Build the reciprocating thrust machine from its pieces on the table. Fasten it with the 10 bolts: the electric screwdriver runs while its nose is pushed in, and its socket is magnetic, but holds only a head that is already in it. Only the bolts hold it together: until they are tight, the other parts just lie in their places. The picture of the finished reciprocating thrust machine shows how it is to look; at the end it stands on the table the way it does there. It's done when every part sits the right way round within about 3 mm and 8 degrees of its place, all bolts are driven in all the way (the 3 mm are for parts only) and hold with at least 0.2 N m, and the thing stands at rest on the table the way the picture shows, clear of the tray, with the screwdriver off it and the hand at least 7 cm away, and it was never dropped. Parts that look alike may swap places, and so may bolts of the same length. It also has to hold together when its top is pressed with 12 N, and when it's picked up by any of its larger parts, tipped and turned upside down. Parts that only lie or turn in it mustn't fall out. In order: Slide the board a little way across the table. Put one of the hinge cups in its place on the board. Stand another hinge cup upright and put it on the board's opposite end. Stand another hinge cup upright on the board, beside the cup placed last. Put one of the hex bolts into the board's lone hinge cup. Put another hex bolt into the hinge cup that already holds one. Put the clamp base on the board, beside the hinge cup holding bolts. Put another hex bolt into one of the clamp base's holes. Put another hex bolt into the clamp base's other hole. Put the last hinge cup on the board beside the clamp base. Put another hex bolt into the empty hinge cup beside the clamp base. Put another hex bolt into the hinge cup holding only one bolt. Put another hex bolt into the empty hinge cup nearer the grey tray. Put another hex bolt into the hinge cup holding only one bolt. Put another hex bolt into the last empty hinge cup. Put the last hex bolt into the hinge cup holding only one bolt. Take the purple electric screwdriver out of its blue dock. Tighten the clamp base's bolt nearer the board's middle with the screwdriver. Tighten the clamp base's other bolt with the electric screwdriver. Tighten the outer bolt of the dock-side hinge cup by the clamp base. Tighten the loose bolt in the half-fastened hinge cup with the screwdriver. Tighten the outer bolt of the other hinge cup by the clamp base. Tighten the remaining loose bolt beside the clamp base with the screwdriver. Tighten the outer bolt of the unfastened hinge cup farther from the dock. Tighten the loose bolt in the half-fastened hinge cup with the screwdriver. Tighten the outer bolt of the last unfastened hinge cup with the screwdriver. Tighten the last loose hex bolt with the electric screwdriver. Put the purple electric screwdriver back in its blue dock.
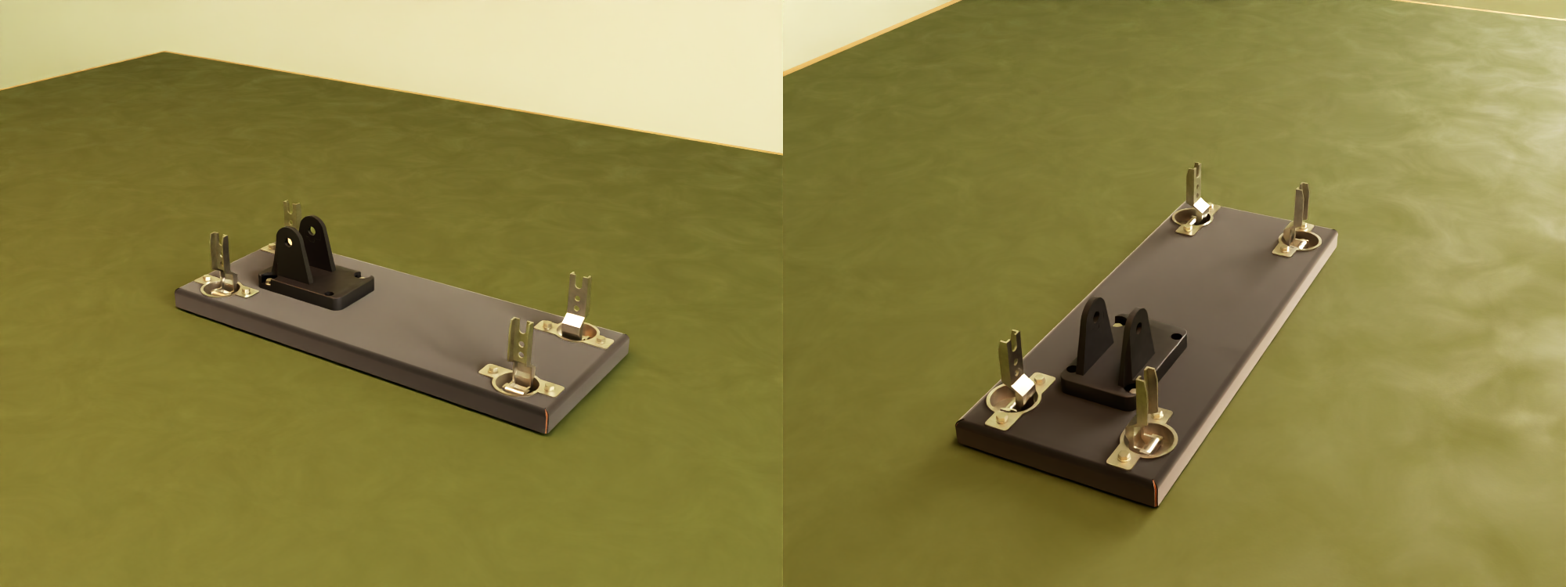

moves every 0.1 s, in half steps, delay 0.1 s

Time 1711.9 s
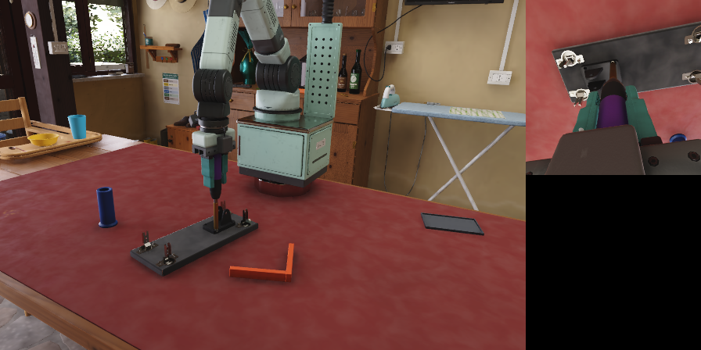C520 R472587472500600501434501425030e485461516

R499506502
hold
hold
R500506500
hold
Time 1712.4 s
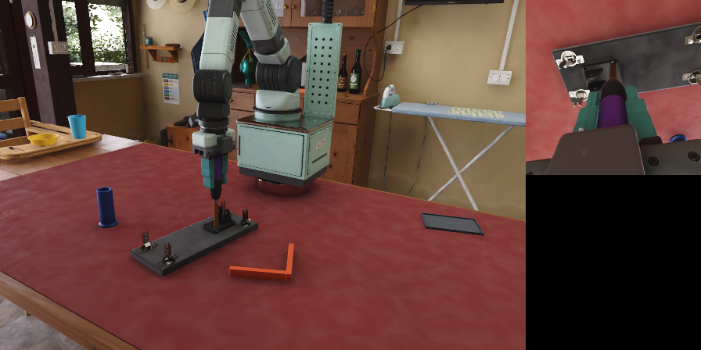C520 R472587472501600501434501425030e485461516

hold
hold
R499506504
hold
hold
